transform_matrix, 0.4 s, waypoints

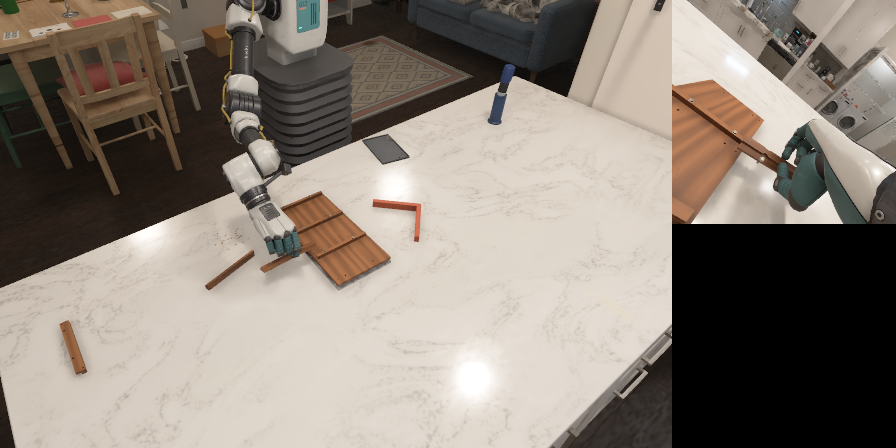R 679 -478 53, 29 0 -96, 96 2 29, 0, tips 17 35 106, 19 56 108, 6 44 66, -10 41 59, -21 41 54. Base. Camera 1349 -841 832, -60 44 -67, 60 80 -1
matrix: -0.021 0.955 0.294 0.679 1.000 0.021 0.001 -0.478 -0.005 0.294 -0.956 0.053; gripper: 0.000; thumb: 0.017 0.035 0.106; index: 0.019 0.056 0.108; middle: 0.006 0.044 0.066; ring: -0.010 0.041 0.059; little: -0.021 0.041 0.054
base: 0.000 0.000 0.000

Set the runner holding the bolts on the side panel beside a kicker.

matrix: -0.002 0.972 0.235 0.685 1.000 0.001 0.006 -0.399 0.005 0.235 -0.972 0.049; thumb: 0.018 0.039 0.104; index: 0.019 0.053 0.106; middle: 0.006 0.044 0.067; little: -0.021 0.040 0.055
